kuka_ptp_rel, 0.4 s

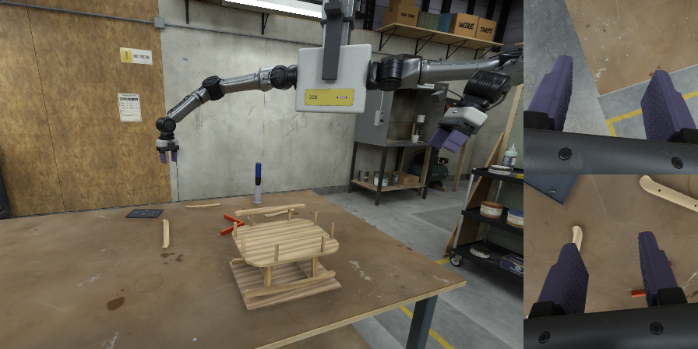R joints 0 86 -36 71 98 -55 -90, 301 -724 265, -2 1 -100, -94 34 2, 45. L joints 116 84 -131 120 103 -55 132, 402 375 439, 13 -42 -90, -96 -27 -1, 60. Torso joints 573. Base. Camera 1244 167 519, -90 -37 -25, -38 92 3

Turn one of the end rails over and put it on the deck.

R: PTP_REL {A1 -3.97, A2 -3.71, A3 -3.10, A4 3.49, A5 -5.28, A6 8.60, A7 -16.97}
L: PTP_REL {A1 -0.02, A2 -0.07, A3 0.00, A4 -0.02, A5 0.02, A6 0.06, A7 0.01}
